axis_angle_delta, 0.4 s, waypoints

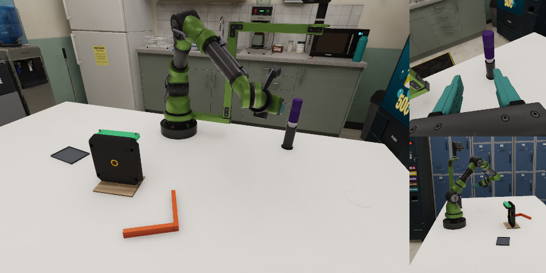R 149 391 219, -86 31 -41, 33 94 0, 53. Camera 877 353 468, -86 -22 -47, -26 96 3

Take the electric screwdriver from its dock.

position: -7.0 7.0 -4.0; rotation: -0.03 -0.21 0.98 11.3
